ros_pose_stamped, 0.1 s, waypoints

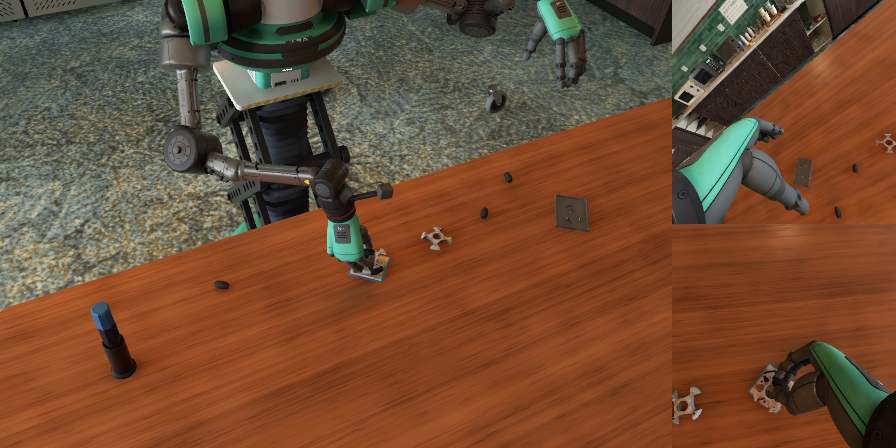R 518 -26 840, -28 56 -78, 71 -43 -56, 10, tips 17 36 123, 24 61 125, 6 61 125, -10 43 56, -22 42 51. L 463 401 1143, 0 0 -100, -100 0 0, 96, tips 15 12 123, 21 -106 124, 4 -106 125, -13 -107 122, -28 -104 102. Base. Camera 1290 -500 1810, -63 33 -70, 44 90 2
right_pose: {position: {x: 0.5175, y: -0.0263, z: 0.8397}, orientation: {x: -0.845, y: -0.418, z: 0.001, w: 0.333}}
right_gripper: {position: 0.0100}
right_thumb: {thumb_x: 0.0165, thumb_y: 0.0359, thumb_z: 0.1232}
right_index: {index_x: 0.0237, index_y: 0.0608, index_z: 0.1253}
right_middle: {middle_x: 0.0063, middle_y: 0.0610, middle_z: 0.1248}
right_ring: {ring_x: -0.0103, ring_y: 0.0429, ring_z: 0.0560}
right_little: {little_x: -0.0220, little_y: 0.0415, little_z: 0.0508}
left_pose: {position: {x: 0.4634, y: 0.4009, z: 1.1426}, orientation: {x: 0.706, y: -0.708, z: 0.001, w: 0.000}}
left_gripper: {position: 0.0960}
left_thumb: {thumb_x: 0.0150, thumb_y: 0.0120, thumb_z: 0.1231}
left_index: {index_x: 0.0211, index_y: -0.1057, index_z: 0.1242}
left_middle: {middle_x: 0.0040, middle_y: -0.1062, middle_z: 0.1253}
left_ring: {ring_x: -0.0126, ring_y: -0.1069, ring_z: 0.1215}
left_little: {little_x: -0.0282, little_y: -0.1044, little_z: 0.1022}
base: {forward: 0.0000, left: 0.0000, turn_left: 0.000}

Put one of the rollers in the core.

right_pose: {position: {x: 0.5156, y: -0.0300, z: 0.8198}, orientation: {x: -0.847, y: -0.414, z: 0.002, w: 0.332}}
right_gripper: {position: 0.0000}
right_thumb: {thumb_x: 0.0165, thumb_y: 0.0491, thumb_z: 0.1182}
right_index: {index_x: 0.0226, index_y: 0.0542, index_z: 0.1232}
right_middle: {middle_x: 0.0060, middle_y: 0.0534, middle_z: 0.1213}
right_ring: {ring_x: -0.0107, ring_y: 0.0423, ring_z: 0.0557}
right_little: {little_x: -0.0214, little_y: 0.0407, little_z: 0.0515}
left_pose: {position: {x: 0.4634, y: 0.4008, z: 1.1423}, orientation: {x: 0.706, y: -0.708, z: 0.001, w: 0.002}}
base: {forward: 0.0000, left: 0.0004, turn_left: 0.000}
